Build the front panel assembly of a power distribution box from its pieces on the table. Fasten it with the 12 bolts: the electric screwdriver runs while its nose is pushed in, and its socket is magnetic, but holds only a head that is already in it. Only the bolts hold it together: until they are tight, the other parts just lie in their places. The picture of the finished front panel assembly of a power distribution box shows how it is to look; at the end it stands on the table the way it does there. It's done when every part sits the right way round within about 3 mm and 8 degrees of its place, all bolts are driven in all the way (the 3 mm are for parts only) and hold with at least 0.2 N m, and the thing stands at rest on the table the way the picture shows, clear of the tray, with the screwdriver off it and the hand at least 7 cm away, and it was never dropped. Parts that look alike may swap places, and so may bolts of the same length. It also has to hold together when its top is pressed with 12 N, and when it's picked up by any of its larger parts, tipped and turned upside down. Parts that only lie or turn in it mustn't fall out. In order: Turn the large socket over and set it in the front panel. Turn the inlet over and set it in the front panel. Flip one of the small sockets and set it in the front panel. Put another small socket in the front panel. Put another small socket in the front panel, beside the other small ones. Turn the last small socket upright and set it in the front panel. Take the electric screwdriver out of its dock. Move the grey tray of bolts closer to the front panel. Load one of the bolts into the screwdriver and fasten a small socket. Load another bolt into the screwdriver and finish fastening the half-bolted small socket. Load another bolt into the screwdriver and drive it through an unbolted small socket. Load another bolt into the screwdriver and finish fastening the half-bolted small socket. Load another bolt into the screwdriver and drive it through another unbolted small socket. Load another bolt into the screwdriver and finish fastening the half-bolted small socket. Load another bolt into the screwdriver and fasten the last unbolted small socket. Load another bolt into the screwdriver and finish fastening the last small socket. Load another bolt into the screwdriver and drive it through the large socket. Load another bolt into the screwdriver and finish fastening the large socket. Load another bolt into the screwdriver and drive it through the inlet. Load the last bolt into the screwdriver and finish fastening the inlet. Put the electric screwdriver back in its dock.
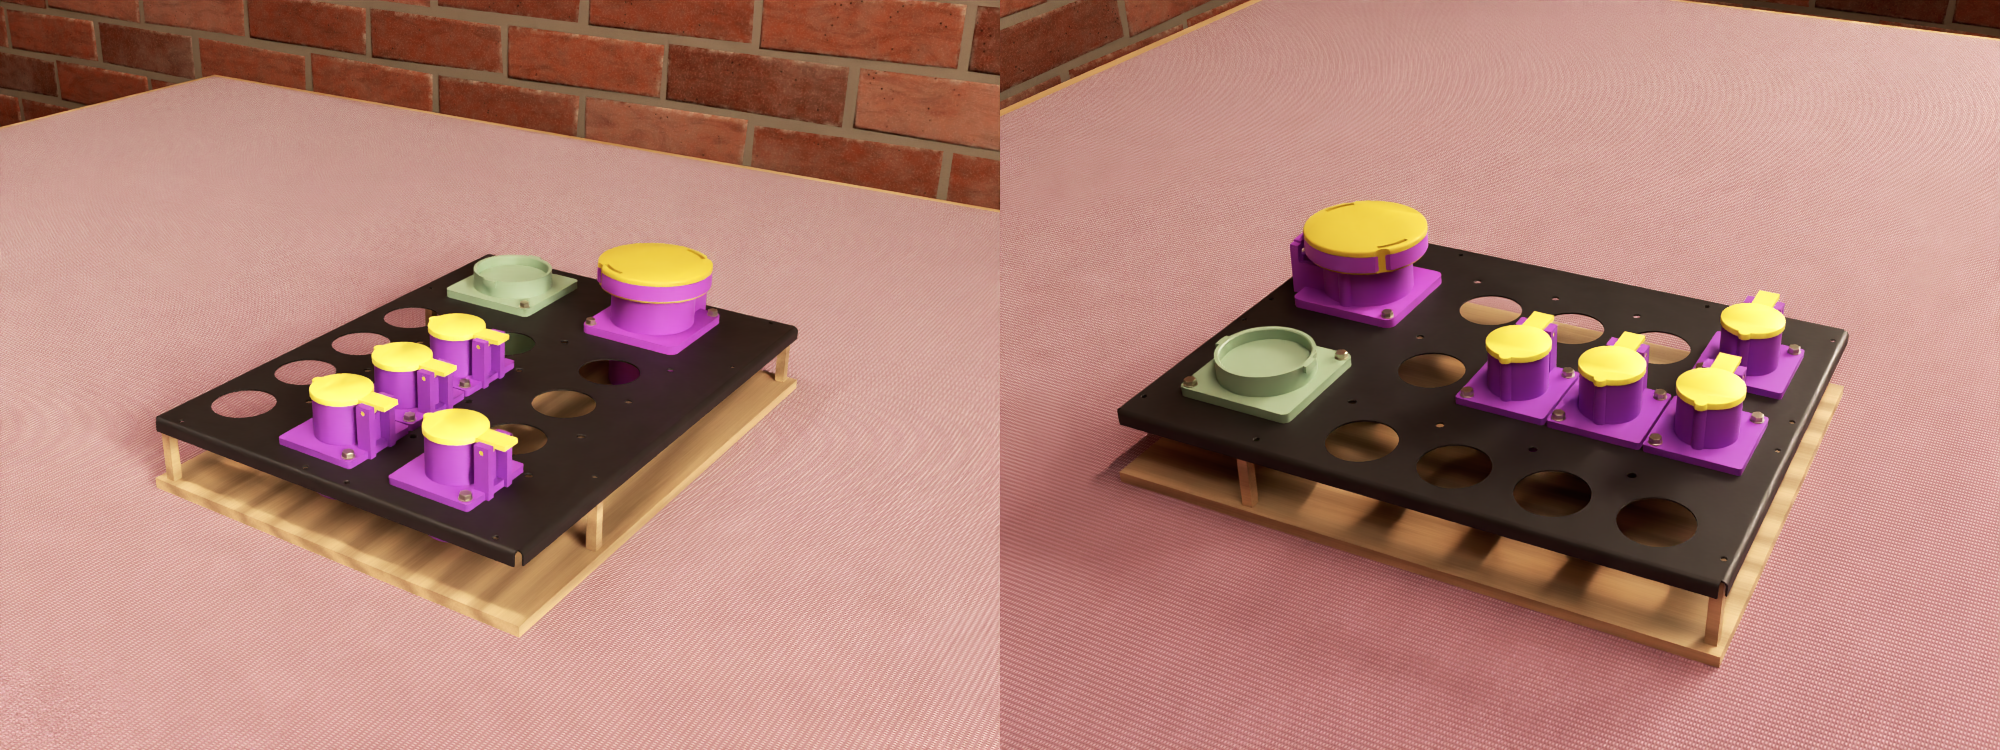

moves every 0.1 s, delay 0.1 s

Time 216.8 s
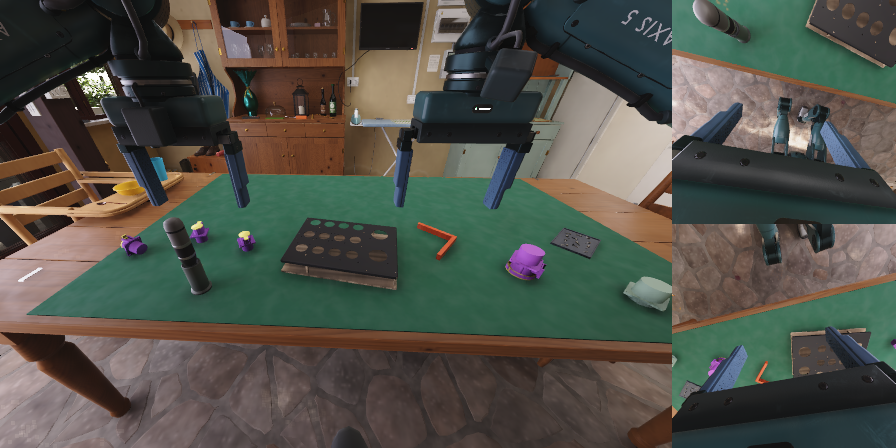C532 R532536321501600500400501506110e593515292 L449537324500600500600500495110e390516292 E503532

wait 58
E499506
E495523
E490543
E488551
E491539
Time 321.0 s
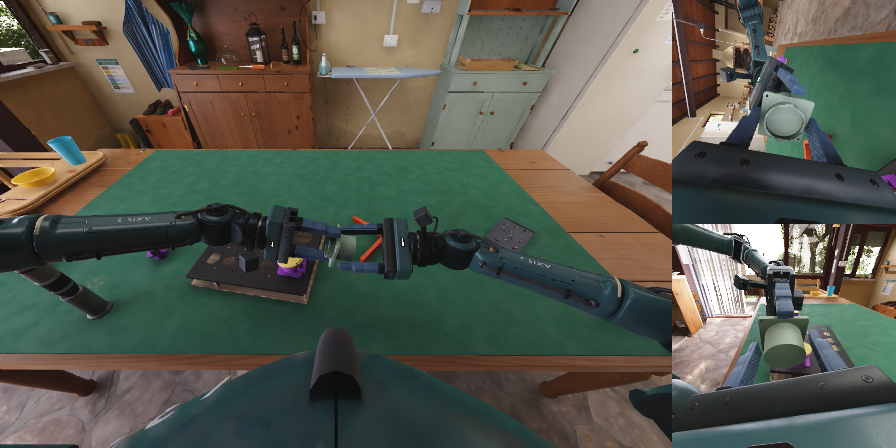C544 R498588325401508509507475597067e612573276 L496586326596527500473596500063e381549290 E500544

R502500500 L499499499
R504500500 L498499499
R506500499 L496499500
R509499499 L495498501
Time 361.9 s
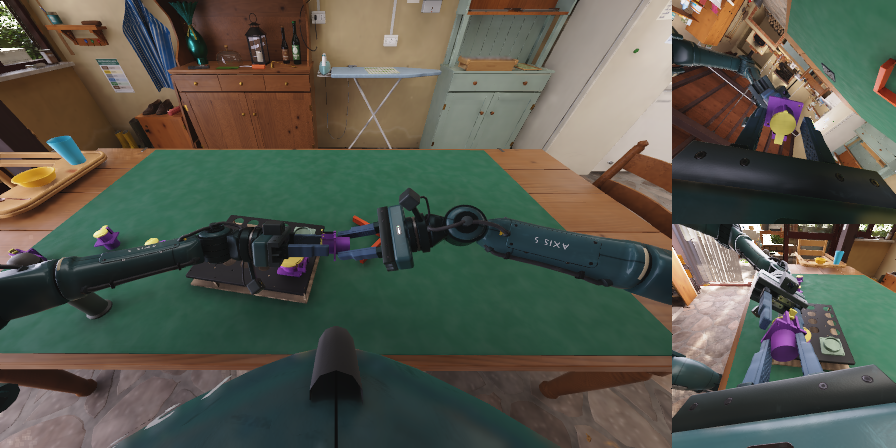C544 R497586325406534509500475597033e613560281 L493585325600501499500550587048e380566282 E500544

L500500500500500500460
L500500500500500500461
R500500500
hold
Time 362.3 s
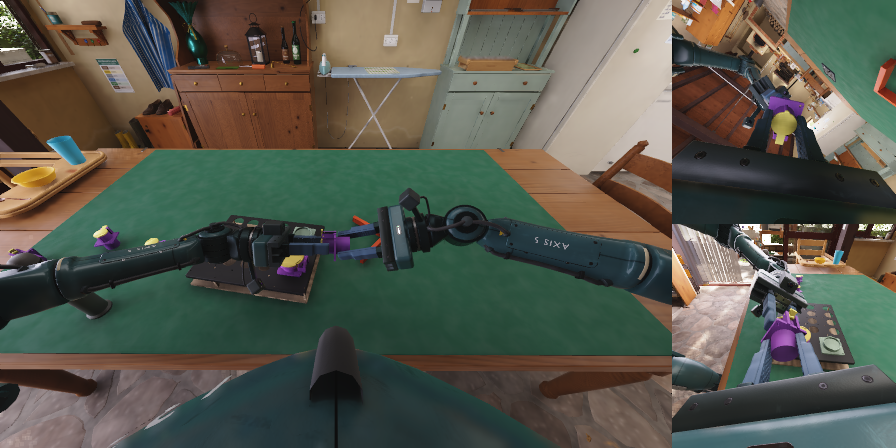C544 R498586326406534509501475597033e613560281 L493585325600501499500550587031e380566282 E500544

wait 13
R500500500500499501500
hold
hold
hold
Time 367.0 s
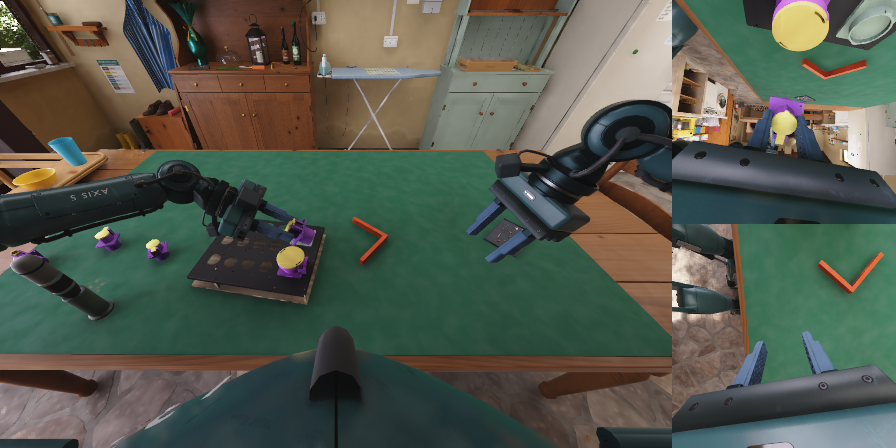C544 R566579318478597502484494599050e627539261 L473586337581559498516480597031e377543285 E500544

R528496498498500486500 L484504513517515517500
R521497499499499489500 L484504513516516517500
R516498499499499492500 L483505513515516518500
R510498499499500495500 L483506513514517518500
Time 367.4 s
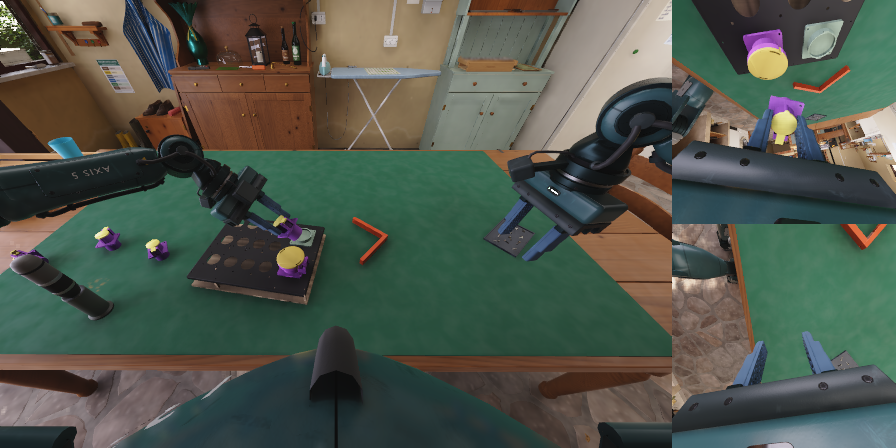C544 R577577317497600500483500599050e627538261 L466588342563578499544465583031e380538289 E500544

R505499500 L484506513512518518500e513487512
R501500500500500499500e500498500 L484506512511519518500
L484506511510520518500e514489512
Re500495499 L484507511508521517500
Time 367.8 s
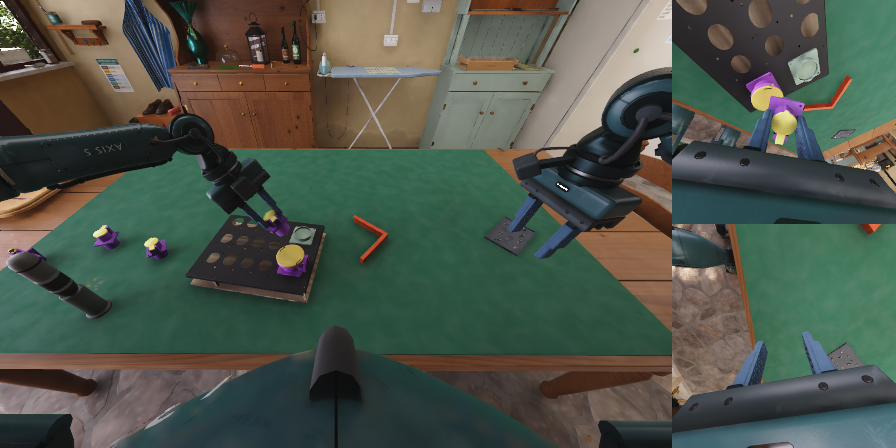C544 R579576317500600499483501599050e626538261 L459590347541591500572468561031e385532294 E500544

L483511511506521518500
L485508512506521518500
L484512510505521518500
L485512510503521517500
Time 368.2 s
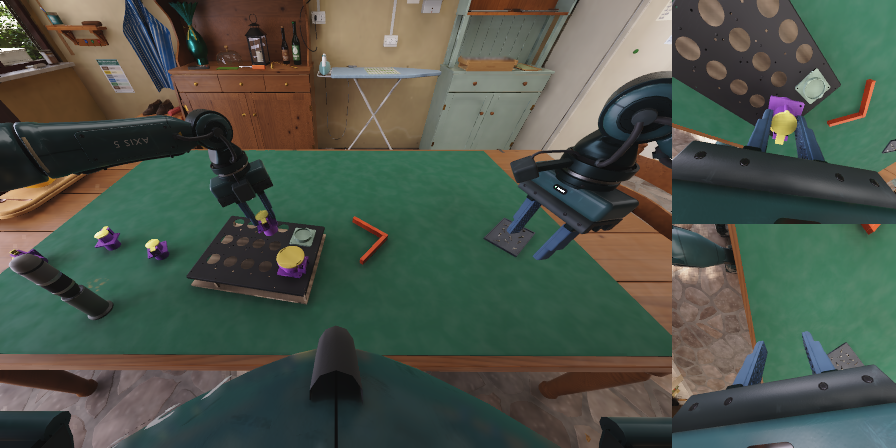C544 R579576317500600499483501599050e626537261 L452595352516599500593485532031e392530300 E500544

L486514509502520517500
L488515507501519516500
L490516506500516514500
L492515505500514511500
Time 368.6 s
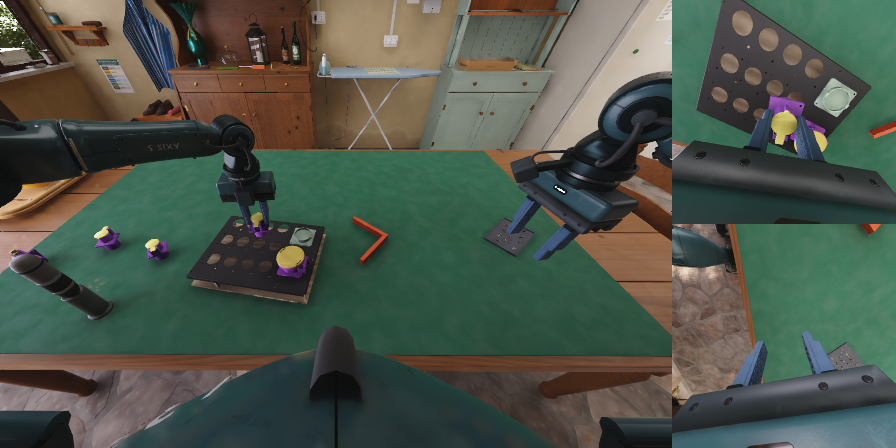C544 R579576317500600499483501599050e626537261 L446601356492600502600508504031e399530304 E500544

L493514504500512509500
L495513503500510508500
L497512502499507507500
L498511502499505505500
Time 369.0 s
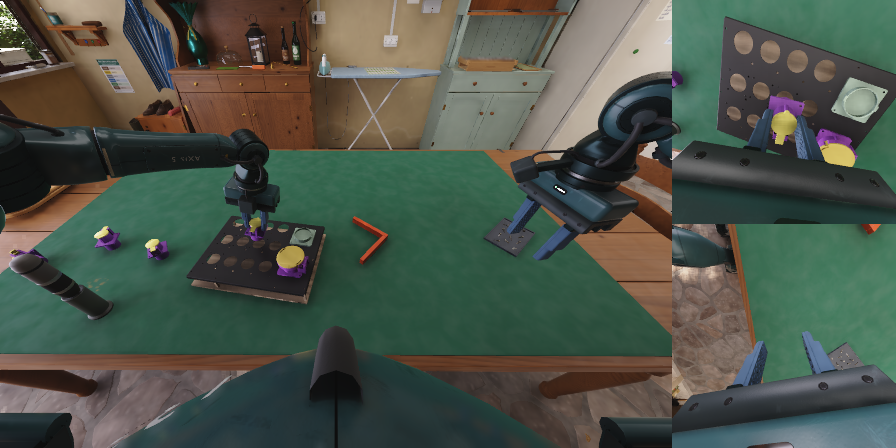C544 R579576317500600499483501599050e627537261 L444607357480598504597521488031e403532307 E500544

L498510501
L499509500500501501500
L500506500
L500503500
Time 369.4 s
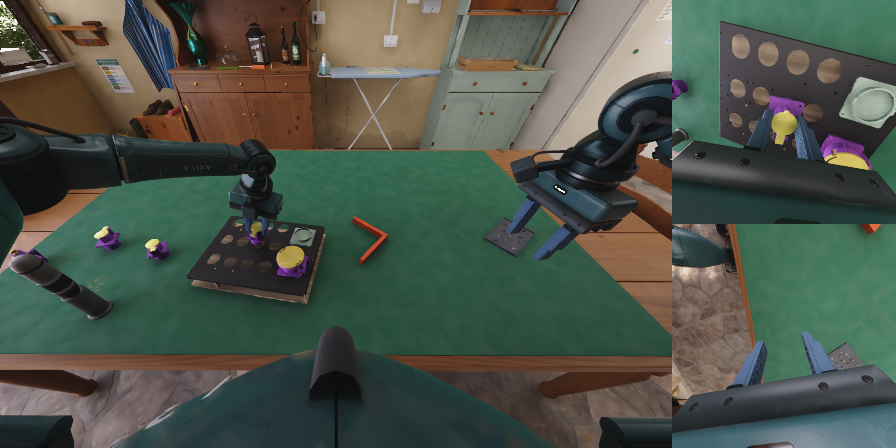C544 R579576317500600499483501599050e627537261 L443611358476597504596524484031e405533308 E500544

L500501500
hold
hold
hold
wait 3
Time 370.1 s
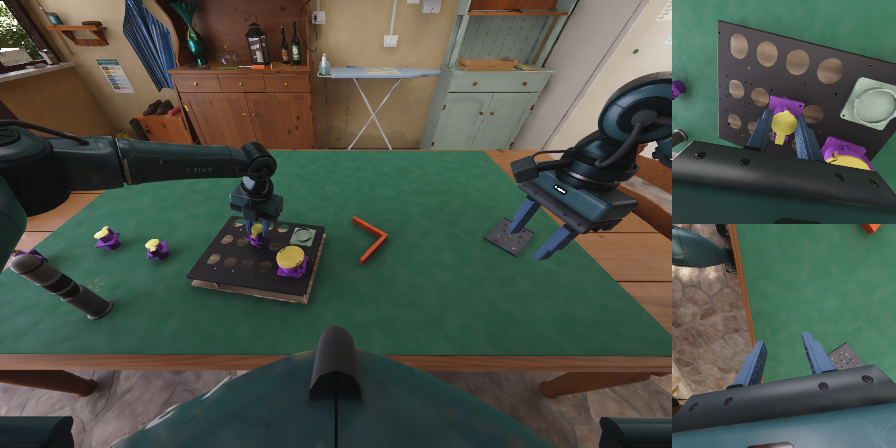C544 R579576317500600499483501599050e626537261 L443611358476597504596524484031e405534308 E500544

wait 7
L500502499500501499500
L500504499500502499500
L499505499500502499500
L500503500
L501502500
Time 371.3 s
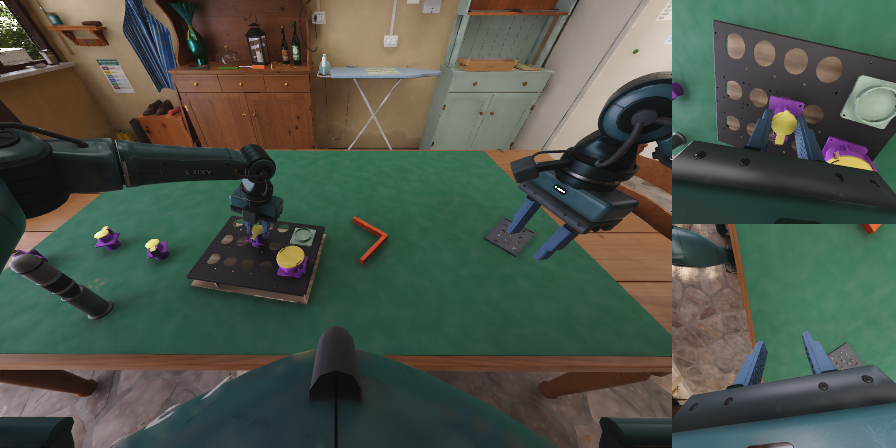C544 R579576317500600499483501599050e626537261 L443613357477597504596523482031e404534307 E500544

L502501500
L501501499500500499500
L501502499500500497500
L501502500499500494500
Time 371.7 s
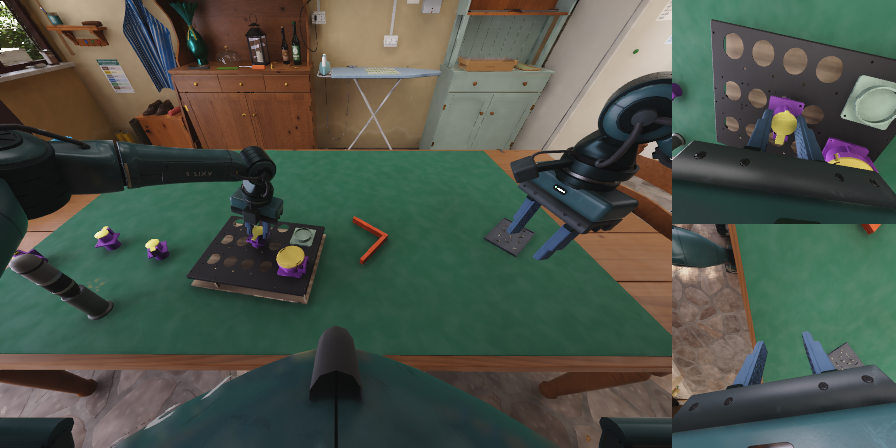C544 R579576317500600499483501599050e627537261 L443613357478597504596523482031e403535307 E500544

L500501500498500492500
L500500500498500490500
L499500500499500490500
L499501500499500491500
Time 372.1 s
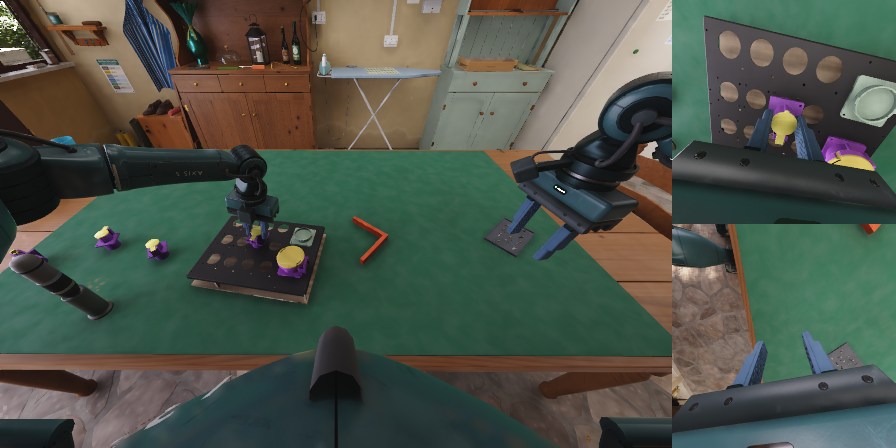C544 R579576317500600499483501599050e627537261 L442614358488599502598512482031e399536305 E500544

L500501500499500492500
L500502500498500493500
L500502500499500494500
L500502500499500495500
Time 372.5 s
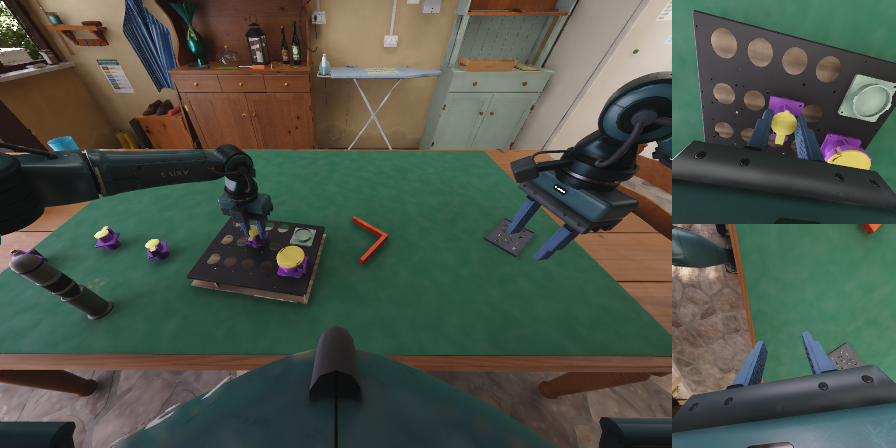C544 R579576317500600499483501599050e627537261 L441614358498600501598502482031e396538303 E500544

L501501499499500496500
L501502500
L501503500
L501503500
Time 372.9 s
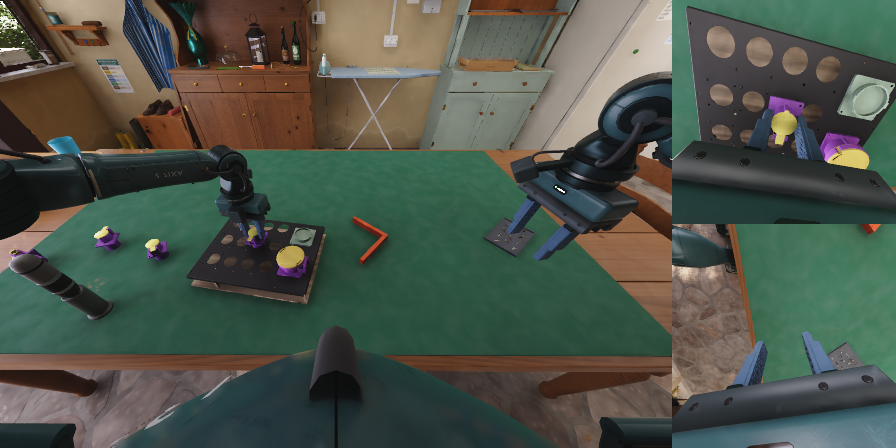C544 R579576317500600499483501599050e627537261 L441615358502600500598498482031e395539302 E500544

L501503500500500500500
L500504499
L500504499
L500504500500500500500
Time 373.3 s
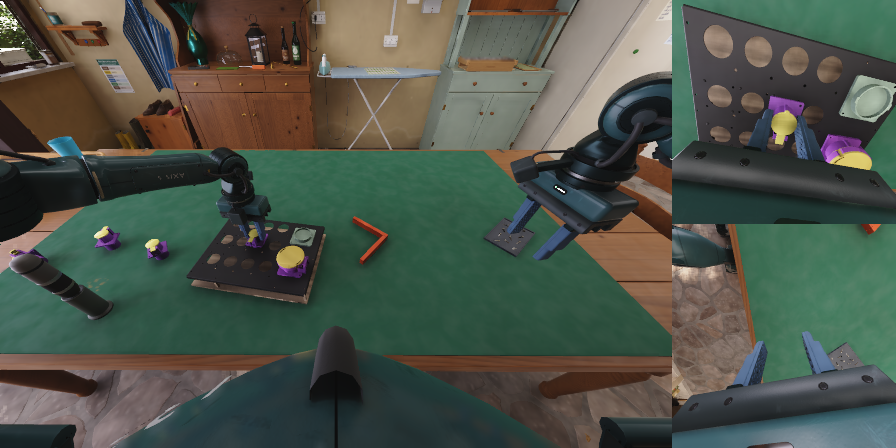C544 R579576317500600499483501599050e627537261 L441616358502600500598498482031e395540302 E500544

L500505500
L500505500
L500505500
L500506500
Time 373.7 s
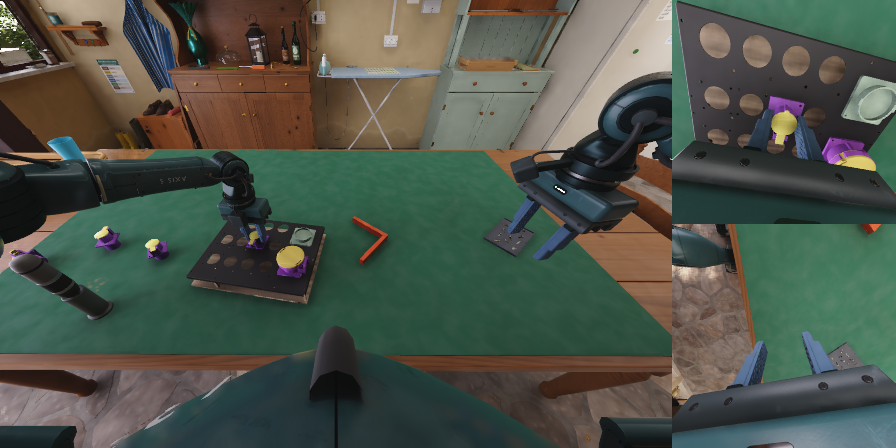C544 R579576317500600499483501599050e627537261 L441618358502600500598498482031e395541303 E500544

L500507500
L500507500
L500507499
L500508499
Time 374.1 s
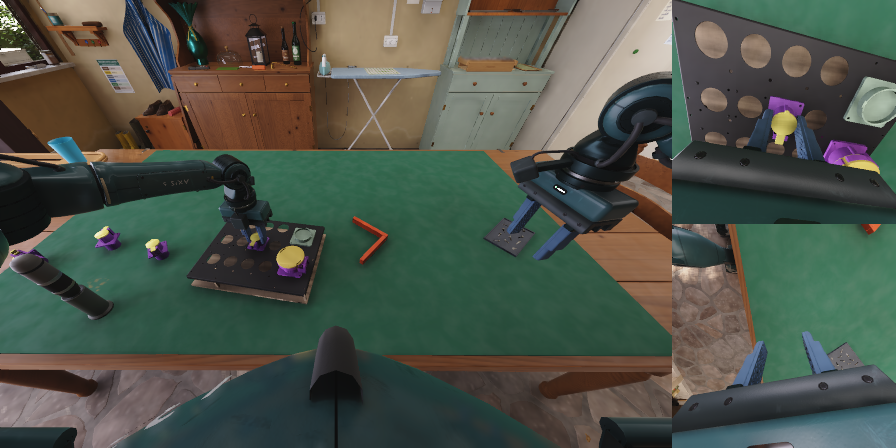C544 R579576317500600499483501599050e626537262 L441620358501600500598499482031e396541303 E500544

hold
L500501501
hold
L500501501500500500500
hold
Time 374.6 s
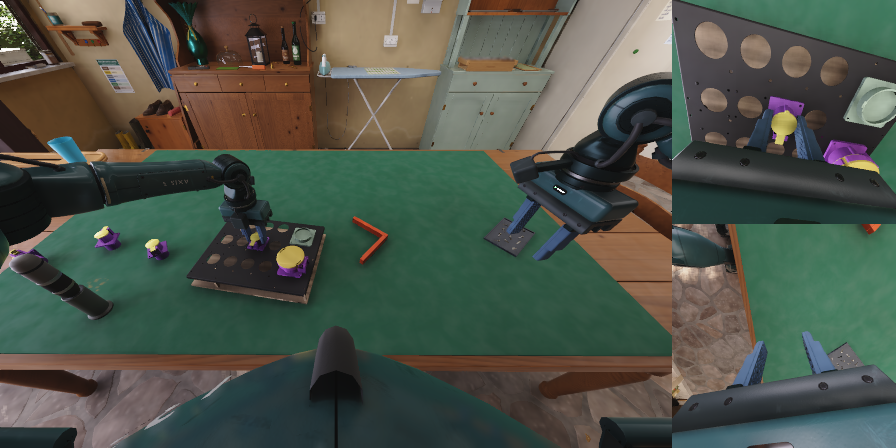C544 R579576317500600499483501599050e627537261 L441620358501600500598499482031e396541303 E500544

hold
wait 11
L500501501500500500514
L500501501500500500505
hold
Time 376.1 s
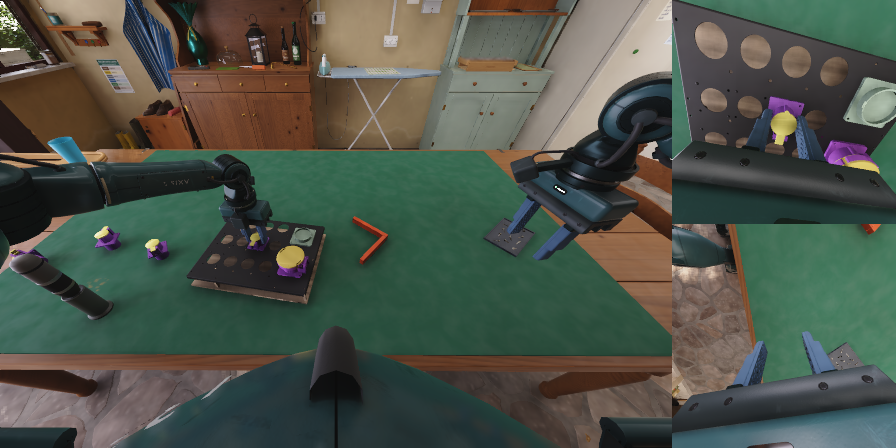C544 R579576317500600499483501599050e627537261 L441620358501600500598499482038e396541303 E500544

hold
L500499499
L500496500
L499491500
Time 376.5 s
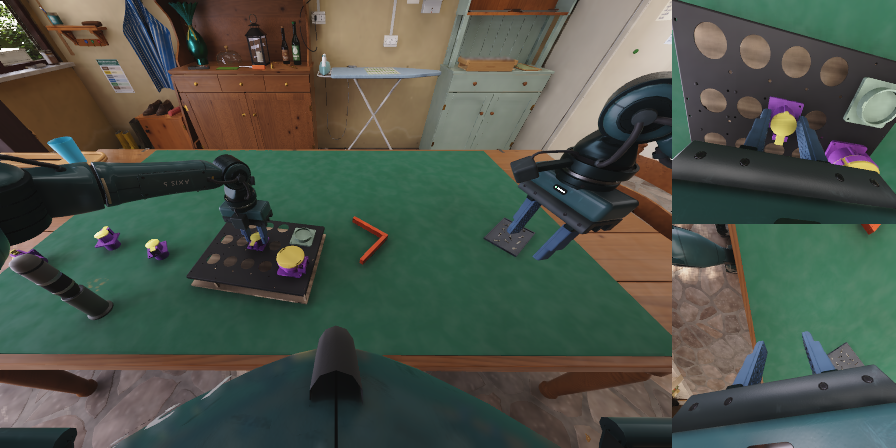C544 R579576317500600499483501599050e626537261 L441620358501600500598499482036e396541303 E500544

L499484500
L500477500
L501472500
L500473499
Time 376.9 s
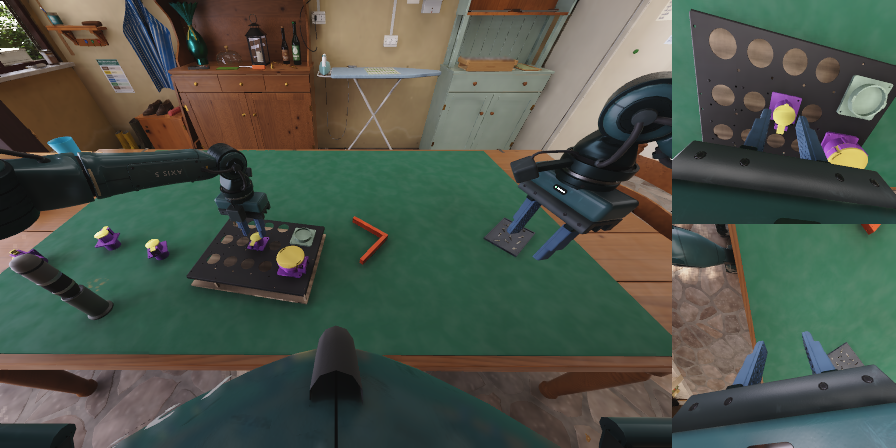C544 R579576317500600499483501599050e626537261 L441611358501600500598499482036e394537302 E500544

L500479499
L500486500
L500494500
hold
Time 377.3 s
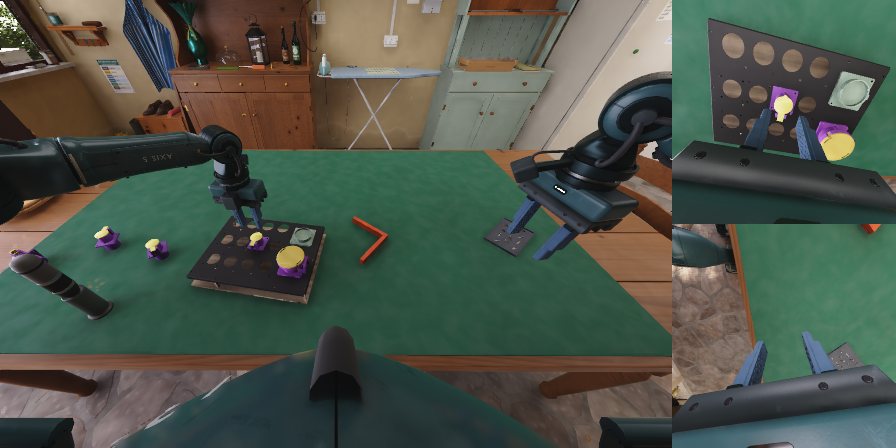C544 R579576317500600499483501599050e626537261 L441604358501600500598499482036e394535301 E500544

hold
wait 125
B500502500
B500505500
B500508500
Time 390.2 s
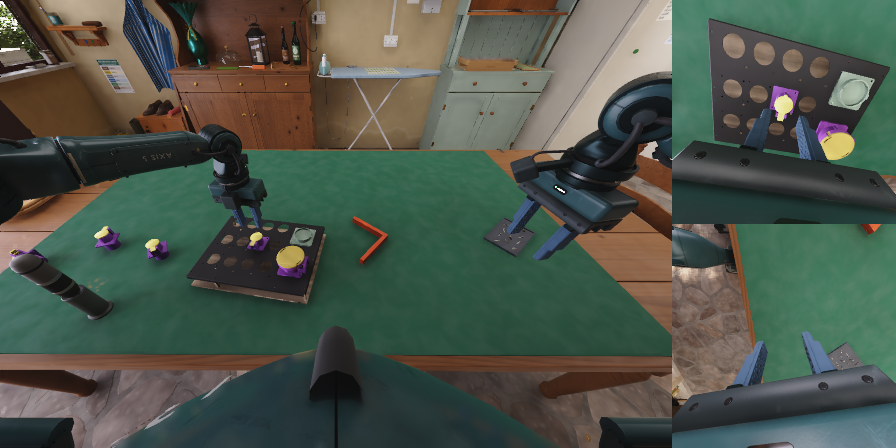C544 R579576317500600499483501599050e626537261 L441604358501600500598499482036e393535301 E500544

B500512500
B500515500
B500518500
B500521500
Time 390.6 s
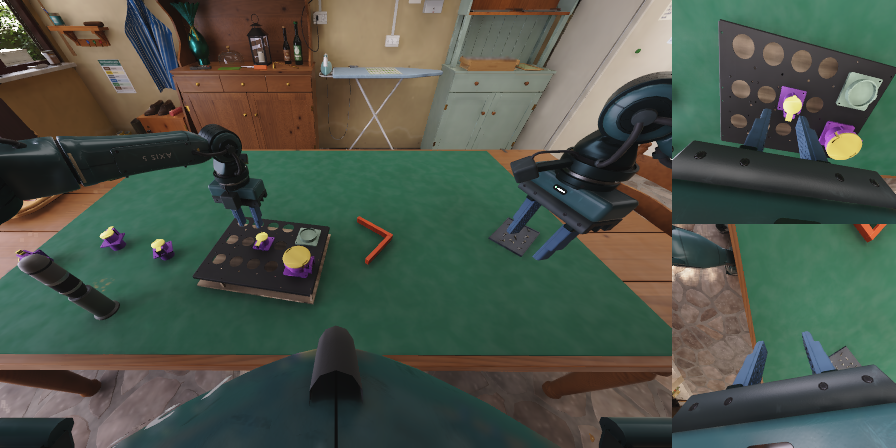C544 R579576317500600499483501599050e625537261 L441604358501600500598499482036e393535301 E500544

B500524500
B500527500
B500529500
B501531500
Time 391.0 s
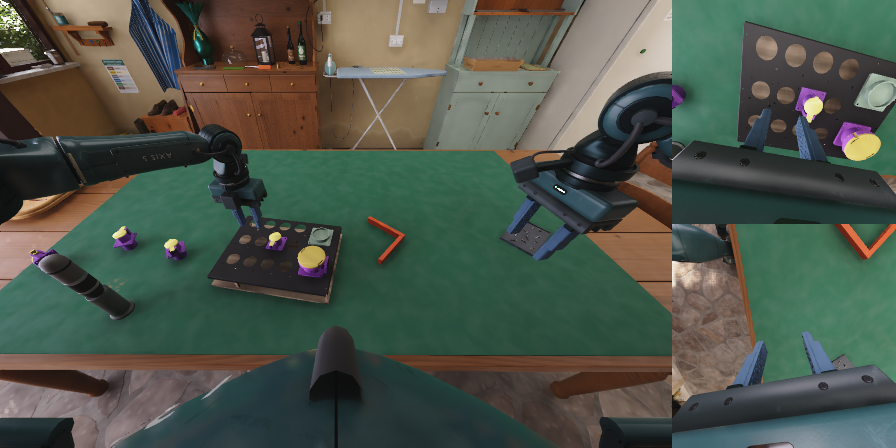C544 R579576317500600499483501599050e625537261 L441604358501600500598499482036e392535301 E500544

B501534500
B500535500
B500537500
B500538500
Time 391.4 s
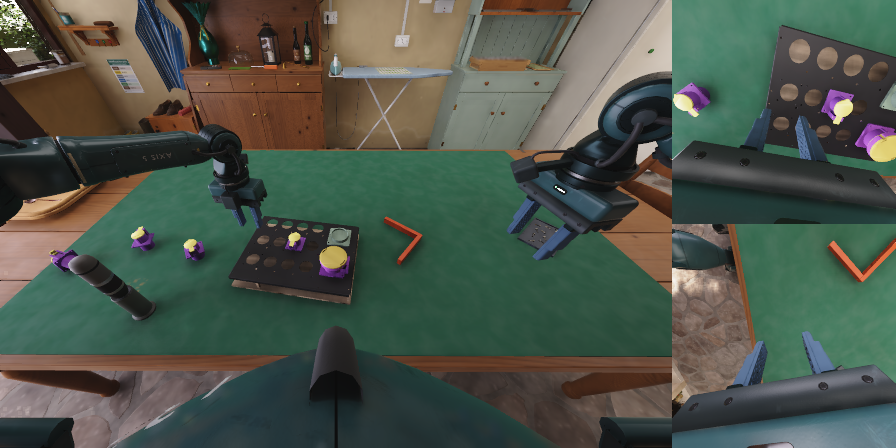C544 R579576317500600499483501599050e625537261 L441604358501600500598499482036e392535301 E500544

B500540500
B500540500
B501540500
B501540500
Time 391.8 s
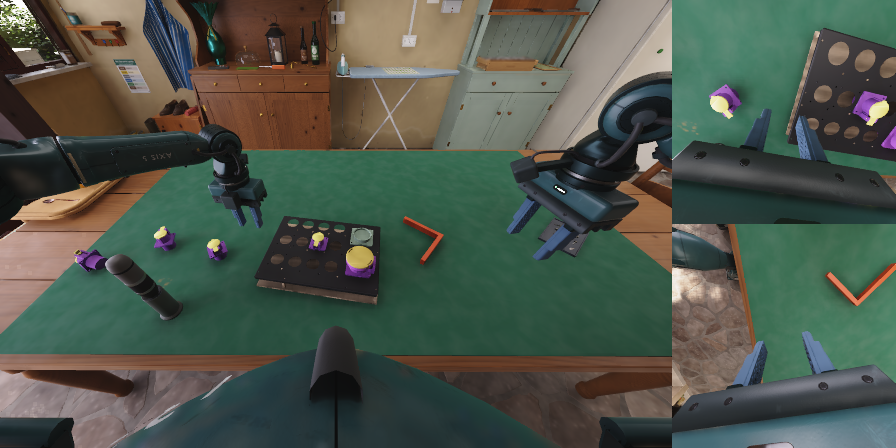C544 R579576317500600499483501599050e625537261 L441604358501600500598499482036e392535301 E500544

B500541500
B500541500
B500539500
B500538499
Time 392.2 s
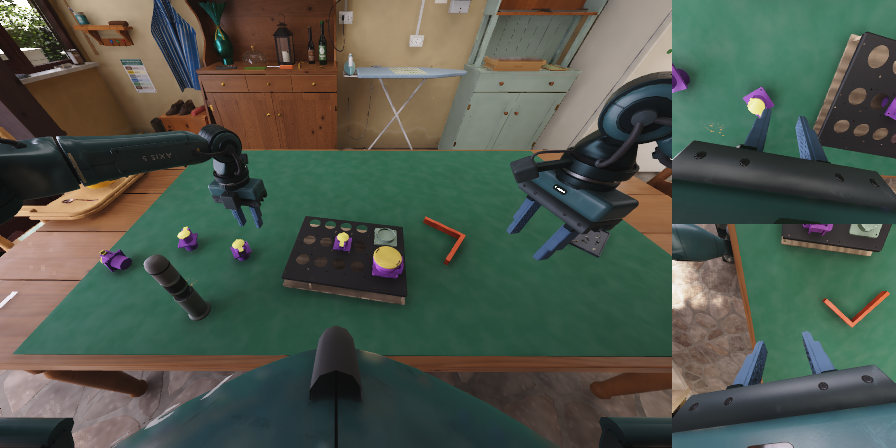C544 R579576317500600499483501599050e625537261 L441604358502600500598499482036e392535301 E500544

B500537499
B501536500
B501534501
L500500500 B500532500
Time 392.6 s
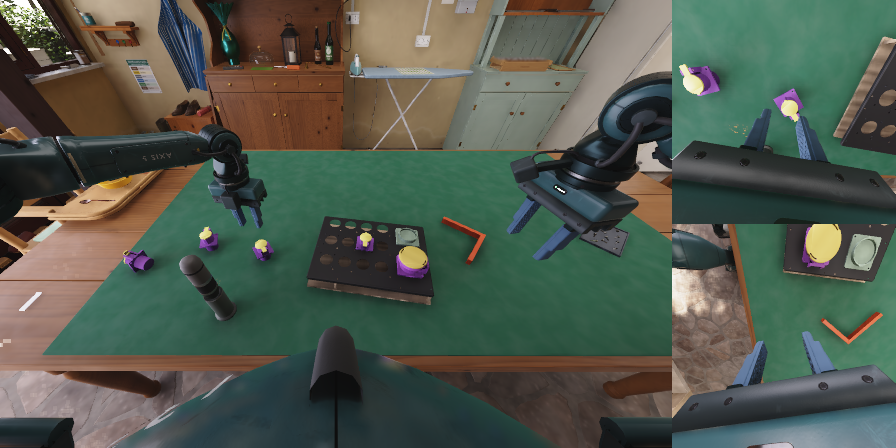C544 R579576317500600499483501599050e625537261 L441604358501600500598499482036e392535301 E500544

B500529500
B500527500
B500525500
B500522500
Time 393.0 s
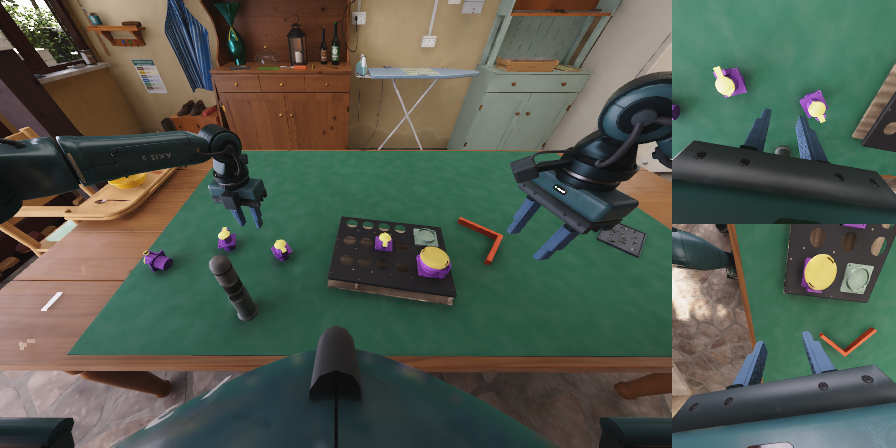C544 R579576317500600499483501599050e625537261 L441604358501600500598499482036e392535301 E500544

B500519500
B500515500
B500513500
B500509500
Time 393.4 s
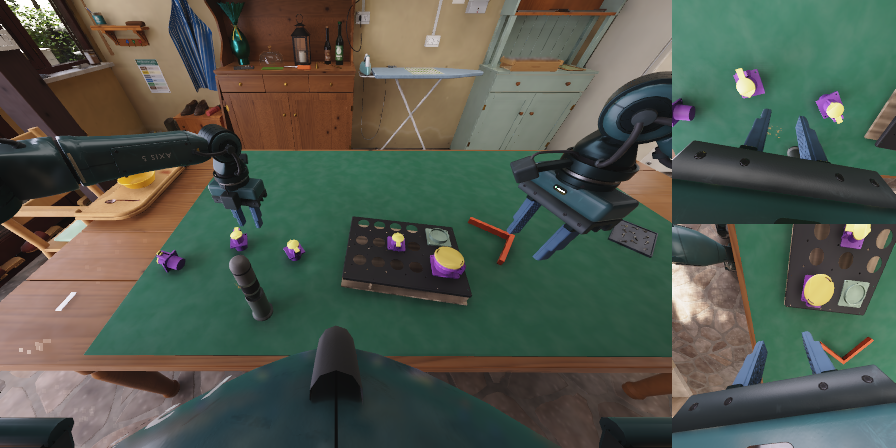C544 R579576317500600499483501599050e626537261 L441604358502600500598499482036e393535301 E500544

B500506500
hold
hold
hold
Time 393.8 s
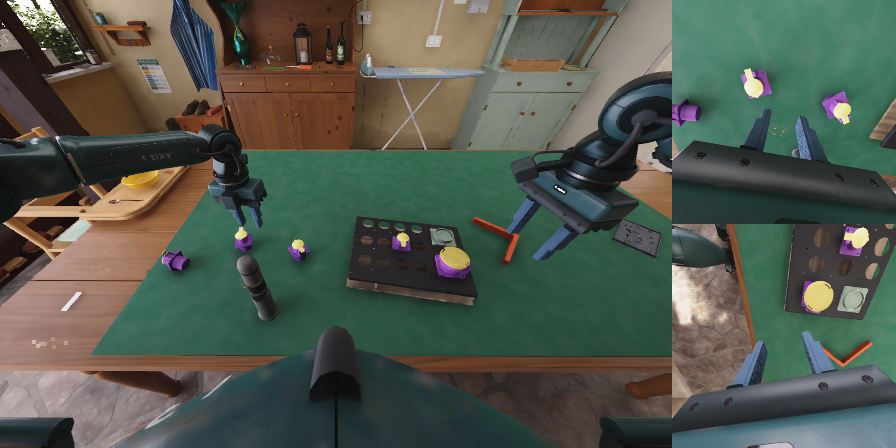C544 R579576317500600499483501599050e627537261 L441604358501600500598499482036e394535301 E500544

hold
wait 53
L500500500500500500512
L498501501500498500500
L496501502500495500500
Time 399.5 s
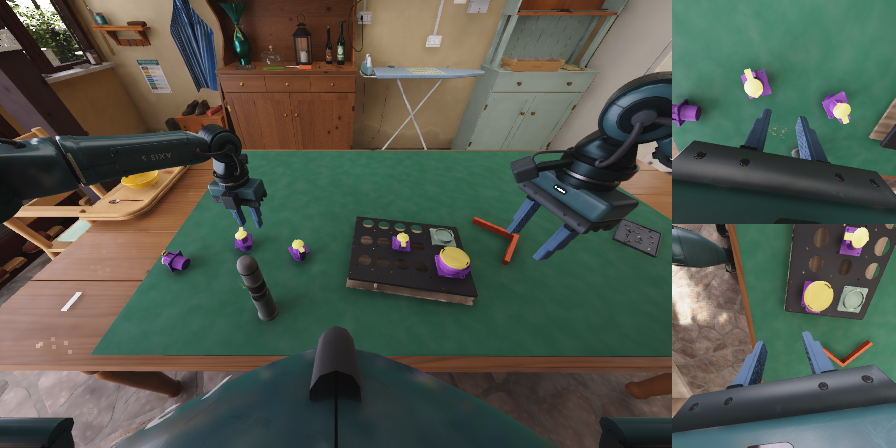C544 R579576317500600499483501599050e626537261 L441604358501600500599499483045e394535301 E500544

L492503504500491501500
L488504505500487501500
L484506507500484501500
L482506509500482501500
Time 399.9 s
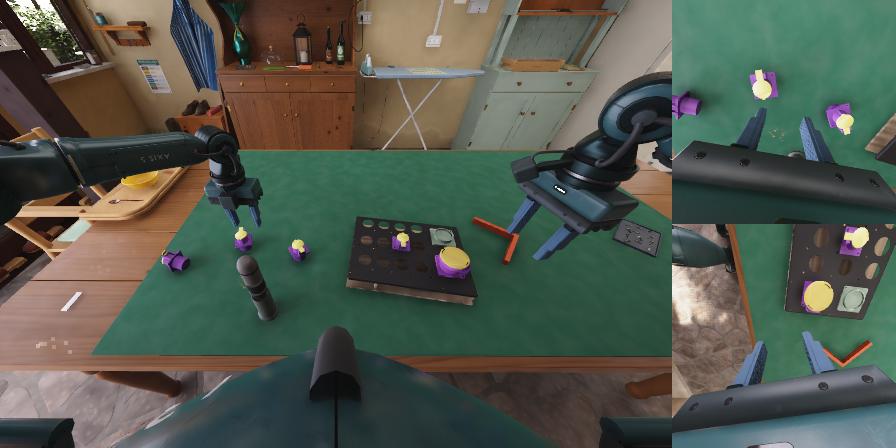C544 R579576317500600499483501599050e626537261 L436606360500600500600500501048e393536301 E500544

L483506509500482501500
L485505507500484501500
L488504505500488500500
L491502503500492500500
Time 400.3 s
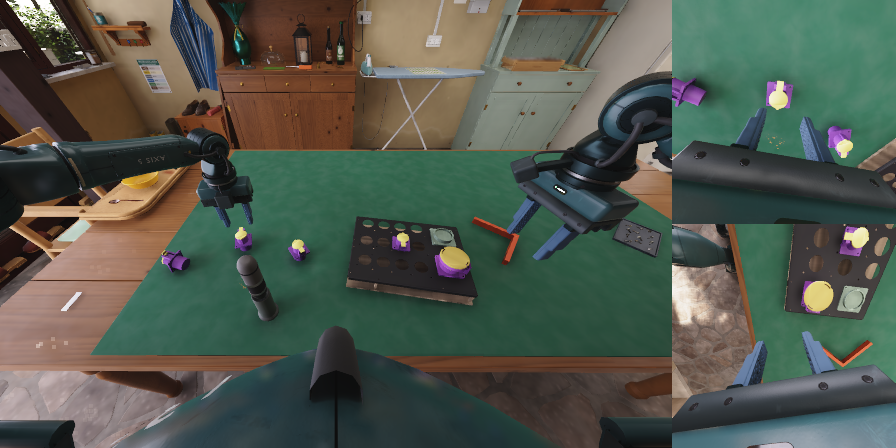C544 R579576317500600499483501599050e626537261 L430608363499600500597501523048e393537301 E500544

L496501502500495500500
hold
L500500500
hold
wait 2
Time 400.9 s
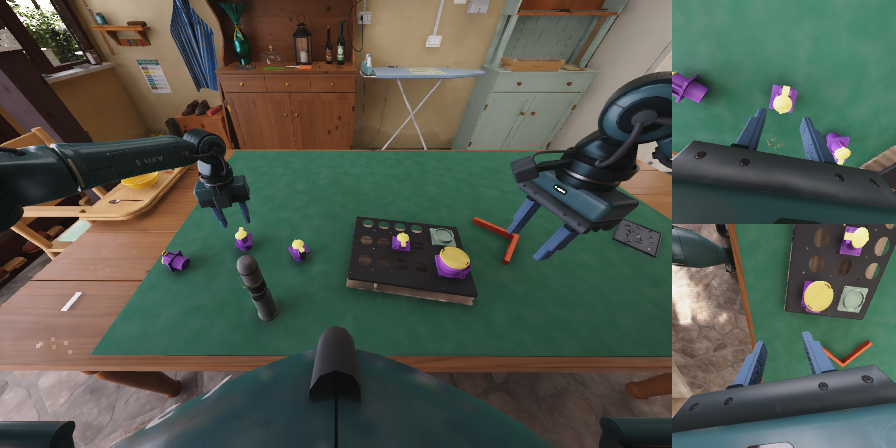C544 R579576317500600499483501599050e627537261 L428608364499600500596501528048e392537300 E500544

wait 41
L500501500
L500504500
L500509500
L500515500
L499520500
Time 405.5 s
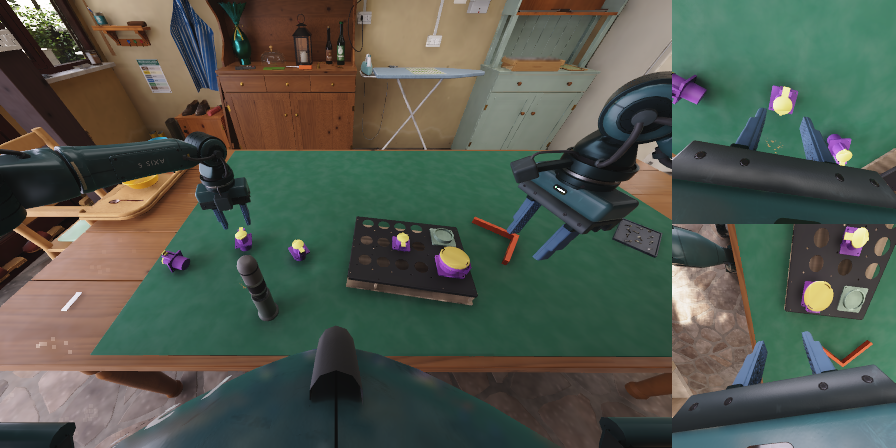C544 R579576317500600499483501599050e626537261 L428612364500600500596501528048e393539301 E500544

L498522500
L498522500501499500500
L498520500
L498516499
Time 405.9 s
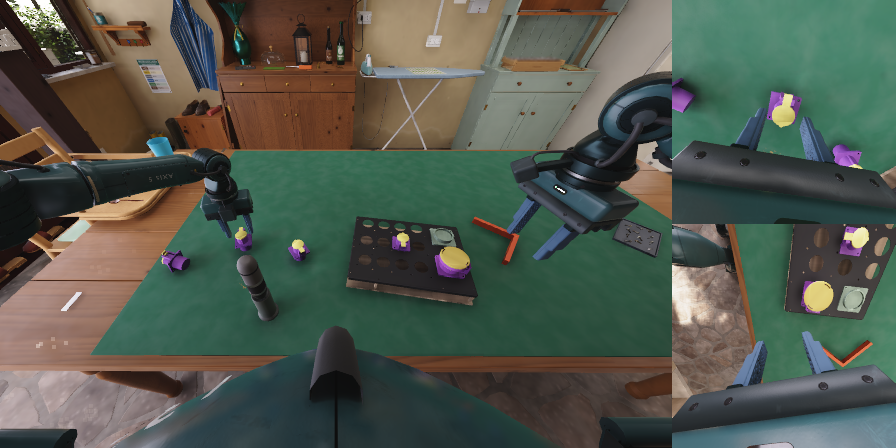C544 R579576317500600499483501599050e627537261 L428620364500600500596500528048e393542301 E500544

L499509500
L500505500
L500502500
hold
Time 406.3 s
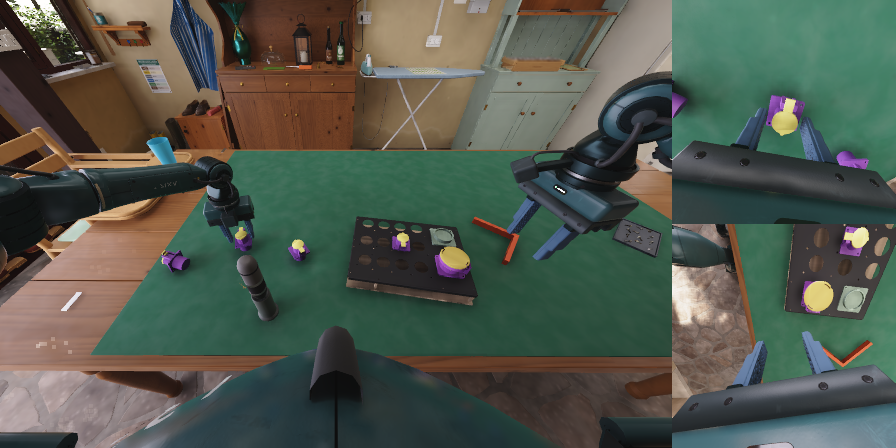C544 R579576317500600499483501599050e626537261 L427624363500600501596500528048e394544301 E500544

hold
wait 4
L500500500500500500460
L500500500500500500460
L500500500500500500460
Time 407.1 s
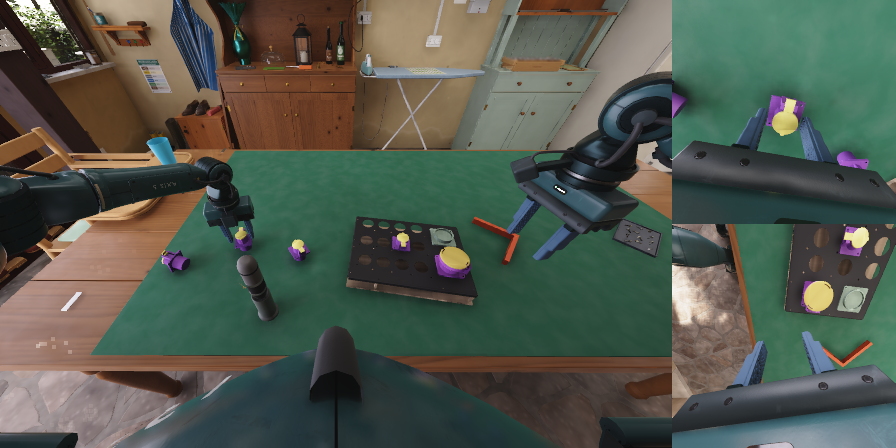C544 R579576317500600499483501599050e627537261 L427624363500600501596500528038e394544301 E500544

L500500500500500500462
hold
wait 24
L500498500
L501496500
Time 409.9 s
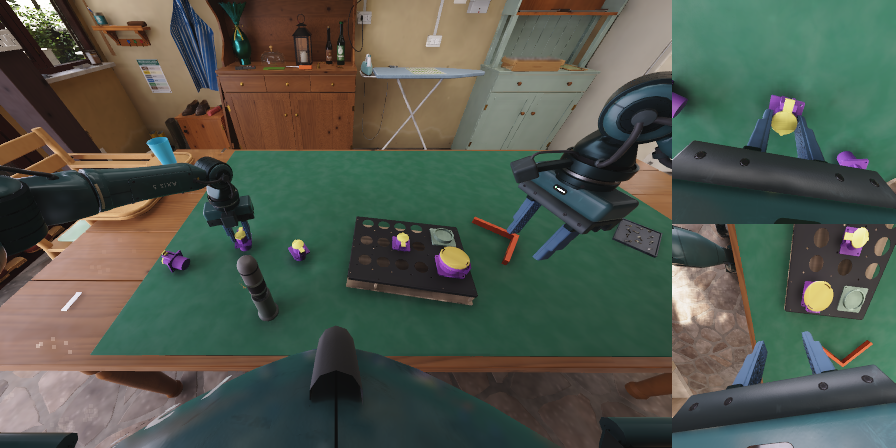C544 R579576317500600499483501599050e627537261 L427623363499600501596500528031e394544301 E500544

L502492501500498500500
L503489500500496499500
L506487499500494499500
L508485498499491499500e501490501
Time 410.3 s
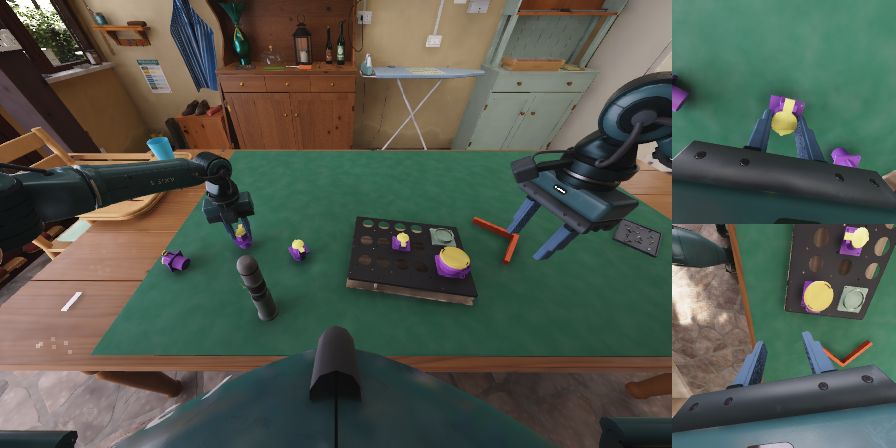C544 R579576317500600499483501599050e626537261 L428620363500600501595500532031e393543301 E500544

L512482498499488499500
L514481497499485499500
L516480496499482499500
L519479496499480498500
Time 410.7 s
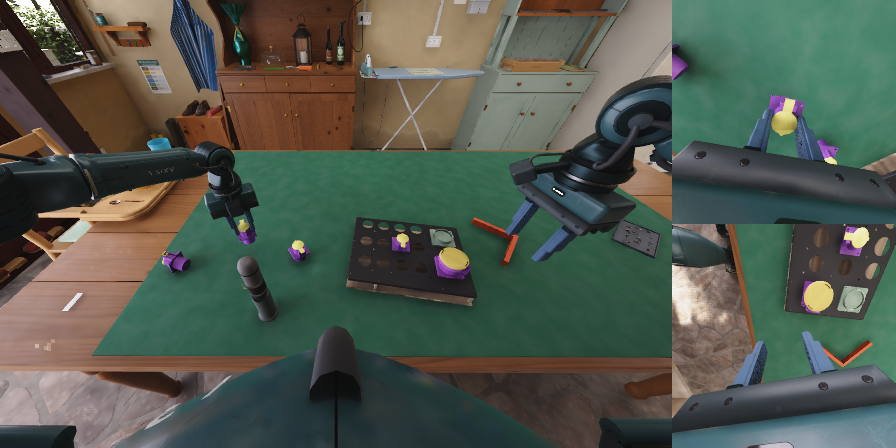C544 R579577317500600499483501599050e627537261 L434612362502600500585499553031e394539302 E500544

L524480495499477498500
L527483494498474498500
L530486494498473497500
L531488493498472497500
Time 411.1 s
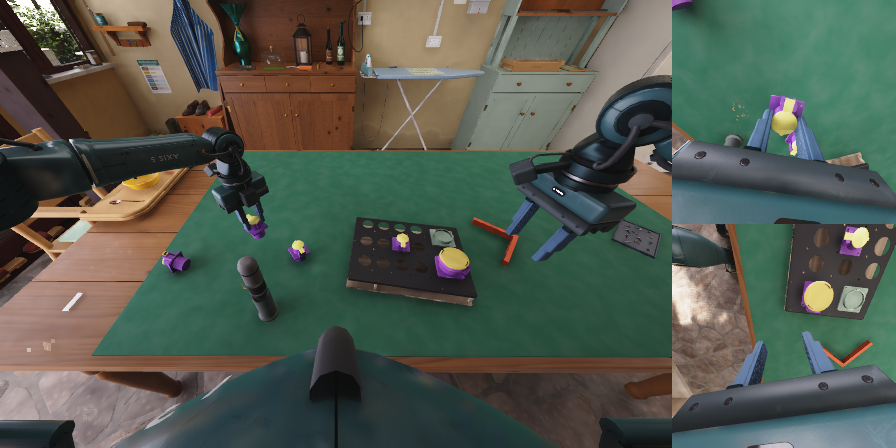C544 R579577317500600499483501599050e627537261 L446605360506600499561498579031e396536303 E500544

L532489492498471498500e511491506
L533491492497471498500
L533492493497471498500
L533494493497472497500
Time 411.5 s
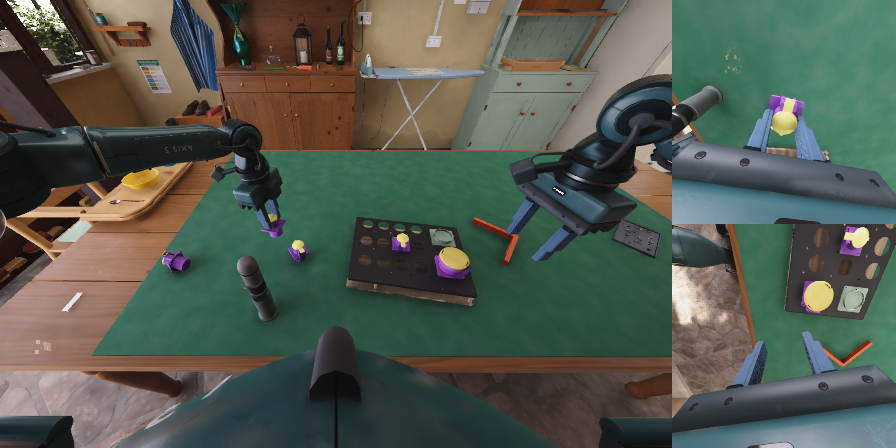C544 R579577317500600499483501599050e626537261 L459601357509600498523500597031e402533306 E500544

L533495492496472497500
L533497492496471498500
L534498493496471498500e518494507
L534498492496472498500
